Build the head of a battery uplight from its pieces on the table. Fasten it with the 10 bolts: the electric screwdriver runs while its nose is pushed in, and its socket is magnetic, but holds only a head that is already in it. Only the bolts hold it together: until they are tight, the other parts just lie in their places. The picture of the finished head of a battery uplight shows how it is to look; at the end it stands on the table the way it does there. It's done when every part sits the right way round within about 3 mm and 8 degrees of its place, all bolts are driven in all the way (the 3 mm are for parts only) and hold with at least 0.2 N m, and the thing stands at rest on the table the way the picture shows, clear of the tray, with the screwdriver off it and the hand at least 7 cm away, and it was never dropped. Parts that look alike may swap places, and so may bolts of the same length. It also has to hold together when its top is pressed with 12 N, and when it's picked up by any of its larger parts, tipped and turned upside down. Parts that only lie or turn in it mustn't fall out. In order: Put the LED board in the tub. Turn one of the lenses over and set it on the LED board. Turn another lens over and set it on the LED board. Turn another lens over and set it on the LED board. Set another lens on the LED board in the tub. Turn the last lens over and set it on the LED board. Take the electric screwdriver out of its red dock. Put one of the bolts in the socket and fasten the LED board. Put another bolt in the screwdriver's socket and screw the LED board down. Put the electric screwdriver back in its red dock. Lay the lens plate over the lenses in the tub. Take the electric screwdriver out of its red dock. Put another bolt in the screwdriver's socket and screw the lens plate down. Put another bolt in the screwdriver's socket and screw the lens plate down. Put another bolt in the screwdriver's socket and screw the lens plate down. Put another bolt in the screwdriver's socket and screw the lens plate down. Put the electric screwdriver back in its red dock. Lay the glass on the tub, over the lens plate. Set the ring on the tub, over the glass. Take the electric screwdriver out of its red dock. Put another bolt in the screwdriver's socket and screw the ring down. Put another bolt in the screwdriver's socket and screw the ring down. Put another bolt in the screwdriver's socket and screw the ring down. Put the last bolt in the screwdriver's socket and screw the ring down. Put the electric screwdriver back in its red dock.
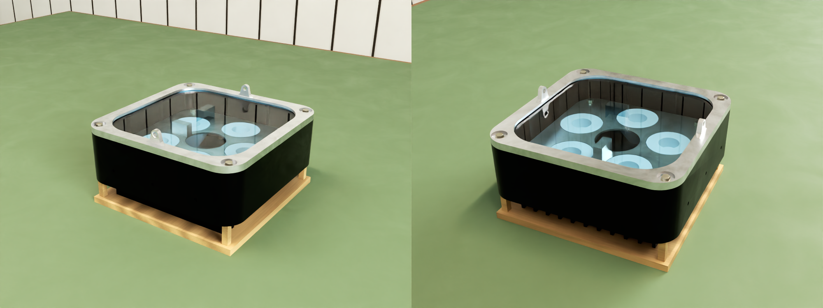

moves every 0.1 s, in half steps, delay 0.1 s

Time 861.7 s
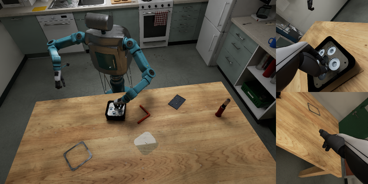C548 R325750499502600500496500400000t565596580i523580605m505584611e292707588 L454767445495600498600505496001t516466624i517445625m507455563e516727501

hold
hold
hold
hold
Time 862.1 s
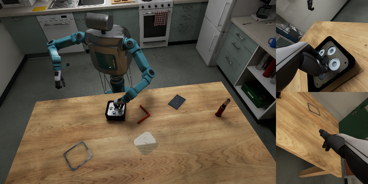C548 R325750499502600500496500400000t565596580i523580605m505584611e292707588 L454767445495600498600505496002t516466624i517445625m507455563e516727501

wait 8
Lt501490497
hold
hold
hold
hold
hold
hold
hold
L498502500498498501500
L498502500496498501500
L500502500
L500504500498500500500
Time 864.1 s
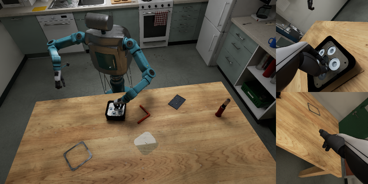C548 R325750499502600500496500400000t565596580i523580605m505584611e292707588 L454767445494600497600506497001t516466624i517445625m507455563e517728502

hold
hold
hold
hold
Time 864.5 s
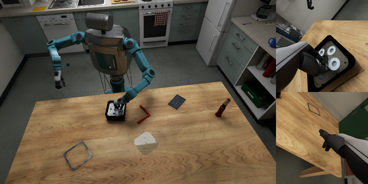C548 R325750499502600500496500400000t565596580i523580605m505584611e292707588 L454767445495600496600505497001t516466624i517445625m507455563e517728502

hold
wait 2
Lt501492498i501508497
L498500500t501494498i501506498
L498502500t500496499i500504499
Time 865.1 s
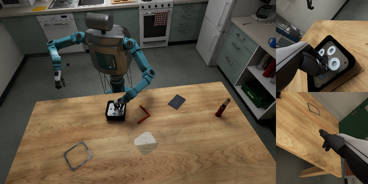C548 R325750499502600500496500400000t565596580i523580605m505584611e292707588 L454767445494600496600505497001t516466624i517445625m507455563e517728502

L499502498i500503499m500501501
Lt500497499i500502499m500501502
Lm500501503
L502502500t500498499i500502499m500500503
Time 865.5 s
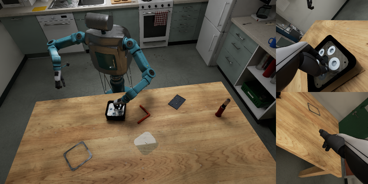C548 R325750499502600500496500400000t565596580i523580605m505584611e292707588 L453768444494600496600505497002t516467624i516444625m507456564e516728502

L504500501i500502500m500500503
L503500503t500498500i500502500
Lm500500502
L499500504
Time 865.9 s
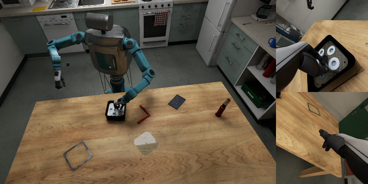C548 R325750499502600500496500400000t565596580i523580605m505584611e292707588 L454768445494600496600505497002t515467624i516443625m507456567e517728502

L497502503m500500502
L496502501
L496500499
L497500497
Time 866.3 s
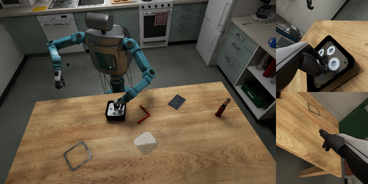C548 R325750499502600500496500400000t565596580i523580605m505584611e292707588 L453768445494600496600505497002t515467624i516444625m507456569e517728502

L499502496
L501502496
L502502499
hold
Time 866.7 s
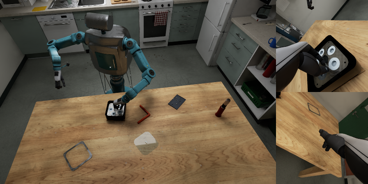C548 R325750499502600500496500400000t565596580i523580605m505584611e292707588 L453768444494600496600505497002t516467624i516444625m507456570e516728502

L502502500
hold
hold
L500500500
hold
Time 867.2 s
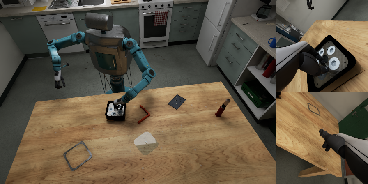C548 R325750499502600500496500400000t565596580i523580605m505584611e292707588 L453768444494600496600505497002t515467624i516443625m507456570e517728502

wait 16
Lt500498499
hold
hold
hold
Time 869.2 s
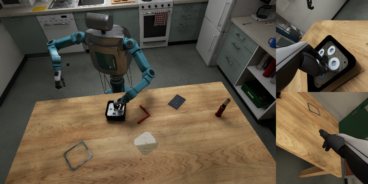C548 R325750499502600500496500400000t565596580i523580605m505584611e292707588 L453768445494600496600505497002t515467624i516443625m507456570e517728502

hold
hold
hold
hold
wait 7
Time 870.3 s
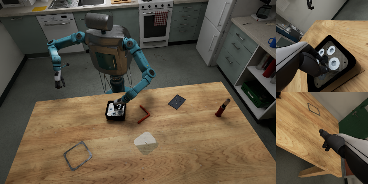C548 R325750499502600500496500400000t565596580i523580605m505584611e292707588 L453768445494600496600505497002t515467624i516443625m507456570e517728502

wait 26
Lt500498500i500502499
Lt500499500i500501500
Lt500501500i500499500
Lt500502500i500498500
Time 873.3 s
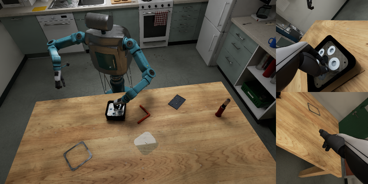C548 R325750499502600500496500400000t565596580i523580605m505584611e292707588 L453768445494600496600505497003t515467624i516443626m507456570e517728502

Lt500502500i500498500
Lt500503500i499497500
Lt500506500i499493500m500500501
Lt500509500i499491500m500500502
Lt500509500
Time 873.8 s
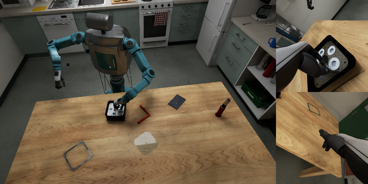C548 R325750499502600500496500400000t565596580i523580605m505584611e292707588 L453768444494600496600505497008t515471624i515439625m507456570e517728502

Lt500507500m499500502
Li500499500m499500502
hold
Lm500500501
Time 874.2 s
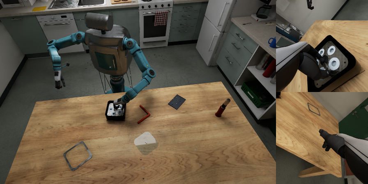C548 R325750499502600500496500400000t565596580i523580605m505584611e292707588 L453768444494600496600505497020t515479624i515432625m506456573e517728502

Lm500501501
Lt500499500
hold
Lt500498501
hold
Lt500498500
L500502500t500498500
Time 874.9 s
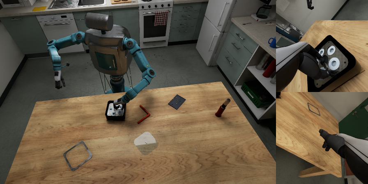C548 R325750499502600500496500400000t565596580i523580605m505584611e292707588 L453768445495600496600505497019t515478625i515432625m506457574e517728502

L500500500t500498500
L500496500t500498500
L500488500
L500474500
L500462500t500498500
